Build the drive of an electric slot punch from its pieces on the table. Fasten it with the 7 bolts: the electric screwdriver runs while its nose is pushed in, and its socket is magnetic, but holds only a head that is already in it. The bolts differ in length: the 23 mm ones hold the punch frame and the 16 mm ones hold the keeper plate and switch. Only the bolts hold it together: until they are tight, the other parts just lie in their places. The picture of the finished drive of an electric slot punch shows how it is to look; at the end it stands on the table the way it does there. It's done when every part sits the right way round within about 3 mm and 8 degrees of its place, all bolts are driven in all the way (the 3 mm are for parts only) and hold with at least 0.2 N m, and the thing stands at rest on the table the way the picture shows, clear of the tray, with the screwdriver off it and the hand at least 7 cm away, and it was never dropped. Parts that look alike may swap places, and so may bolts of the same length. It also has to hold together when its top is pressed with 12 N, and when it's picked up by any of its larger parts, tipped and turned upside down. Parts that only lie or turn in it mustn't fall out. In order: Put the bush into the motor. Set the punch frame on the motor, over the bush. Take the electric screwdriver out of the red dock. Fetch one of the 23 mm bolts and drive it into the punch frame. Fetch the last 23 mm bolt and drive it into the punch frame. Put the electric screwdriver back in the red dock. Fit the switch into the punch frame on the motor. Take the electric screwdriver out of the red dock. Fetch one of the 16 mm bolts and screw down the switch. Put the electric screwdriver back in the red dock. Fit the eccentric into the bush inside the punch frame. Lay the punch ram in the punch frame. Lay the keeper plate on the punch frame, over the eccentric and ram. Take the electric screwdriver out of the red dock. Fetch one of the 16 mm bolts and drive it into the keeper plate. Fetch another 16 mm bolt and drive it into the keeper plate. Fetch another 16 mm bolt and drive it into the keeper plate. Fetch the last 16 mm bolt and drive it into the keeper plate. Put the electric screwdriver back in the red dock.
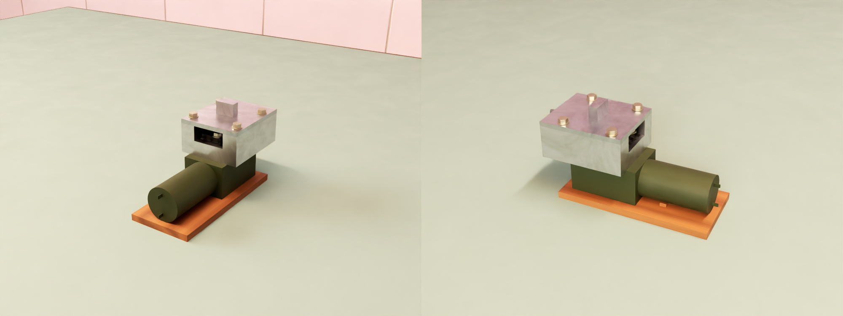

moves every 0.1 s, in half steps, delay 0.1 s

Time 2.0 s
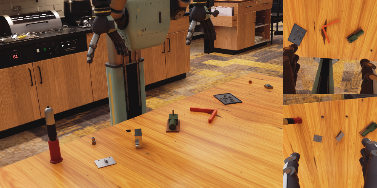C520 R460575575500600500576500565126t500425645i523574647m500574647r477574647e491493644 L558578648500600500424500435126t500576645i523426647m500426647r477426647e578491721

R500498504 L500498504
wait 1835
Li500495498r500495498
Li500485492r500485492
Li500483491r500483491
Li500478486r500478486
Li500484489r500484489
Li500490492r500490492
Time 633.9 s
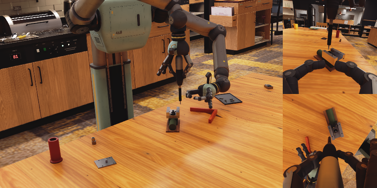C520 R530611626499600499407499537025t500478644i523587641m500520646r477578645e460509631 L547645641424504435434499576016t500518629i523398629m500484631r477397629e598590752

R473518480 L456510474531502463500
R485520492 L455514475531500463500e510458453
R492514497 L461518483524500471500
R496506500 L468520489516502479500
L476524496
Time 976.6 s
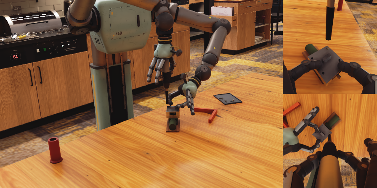C520 R517611622498600503427500432025t500478644i523577645m500520646r477577645e447511623 L525649630433547443435500576030t500525629i523399631m500477631r477399631e600580735

L501474502498500496500t500493500i500498498m500503500r500498498
R501494502503504496500 L506482504496504491500m500505500
R506490504509510491500 L518494505492510484500m500505500
R516486506516518483500 L539498503483520470500i500498498m500505500
R525482510524526477500 L557496503475530457500t500498500m500505500
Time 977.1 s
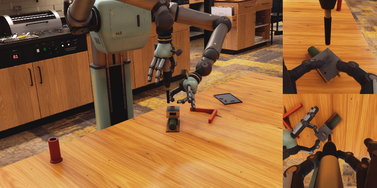C520 R518610623501600506425504434025t500478644i523577645m500520646r477577645e445512622 L527645631434549444438507578022t500520629i523399631m500480631r477400631e601577736

R533478513532530474500 L568494507471538450500t500498500e508448494
R535478512535532472500 L573494509469544446500t500500499m500501500
R532480511534530474500 L575494508470548443500t500497498i500499499m500507497r500499499
R526484512528524480500 L575496508471550445500t500492496i500502501m500514493r500502502
R518486509520514486500 L577492507472552447500t500491495i500505504m500515491r500505504
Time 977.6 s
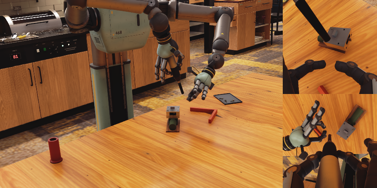C520 R528606626528591529415538463025t500478644i523577645m500520646r477577645e432523612 L546645632442565451484550585015t500518628i523400632m500486630r477400631e603564736

R507492505512508492500 L576494510475554448500t500500502i500496496m500494503r500496496
L578494509477558449500i500491492r500495495e496448473
Re501502502 L576496510478560451500t500504503r500495495
L571496514482560453500
L565500524483562455500i500496496e494472483
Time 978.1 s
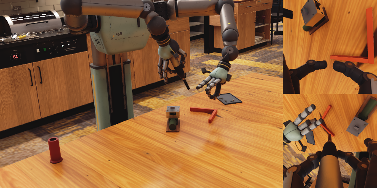C520 R531604627537586536416547474025t500478644i523577645m500520646r477577645e428528610 L569644635454580461552560561011t500515629i523400632m500486630r477398630e603551732

L555510540485564456500e499492498
L548514552486566458500e502494508
L539516561490568461500e503498514
L534516566492570461500e503500516
L532516567493570463500e504504518
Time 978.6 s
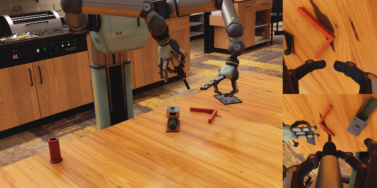C520 R531604627537586536416547474025t500478644i523577645m500520646r477577645e428528610 L584647647468591473594534505014t500516629i523400631m500485631r477398629e603546734

R498496501 L535516568494574465500e505506520
Re504506500 L532518571500574469500
L531516569501574470500e502506517
L532514567504576471500
L532516562506574475500e501506511
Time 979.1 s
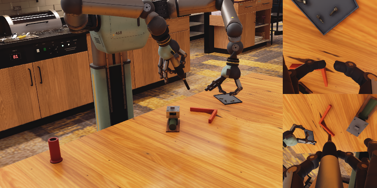C520 R531605627537586536416547474025t500478644i523577645m500520646r477577645e428528610 L595653666484598487580505440014t500516629i523400632m500485631r477398629e605548742

L530522561509570478500
L524522555509562482500e503516510
L517522539507544488500
R496498502 L509528527505528493500
L504522513503514496500
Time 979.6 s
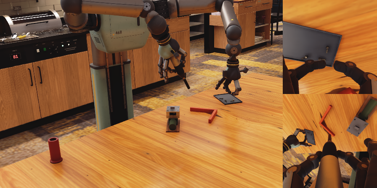C520 R531604627537586536416547474025t500478644i523577645m500520646r477577645e428527610 L603659681498600499533499406014t500516629i523400632m500485631r477398629e605550746

L500512504
hold
L498498501
hold
hold
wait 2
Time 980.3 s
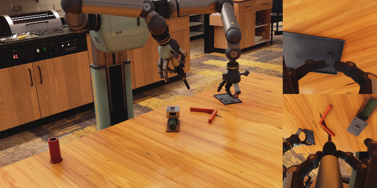C520 R531604627537586536416547474025t500478644i523577645m500520646r477577645e428527610 L604662683499600500527500404014t500516629i523400632m500485631r477398629e605551746

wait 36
L498500501
L498502501
L496510502
L496518502499498498500
L497520504
L498518501e500522496
